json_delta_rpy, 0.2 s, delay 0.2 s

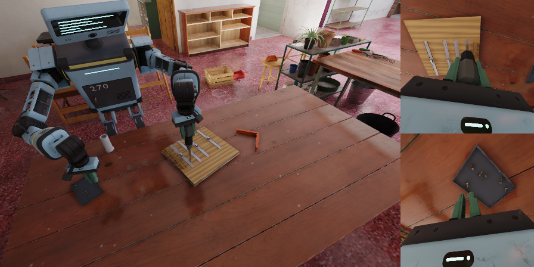R 595 -164 59, 0 1 -100, -27 -96 -1, 11. L 669 276 222, 0 0 -100, 1 -100 0, 34. Base. Camera 1260 88 766, -70 29 -66, 40 91 -3

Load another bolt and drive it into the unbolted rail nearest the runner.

{"right": {"position": {"x": -0.7, "y": -0.2, "z": -0.6}, "rotation": {"roll": 0.1, "pitch": 0.1, "yaw": -0.1}}, "left": {"grip": 0.00}}
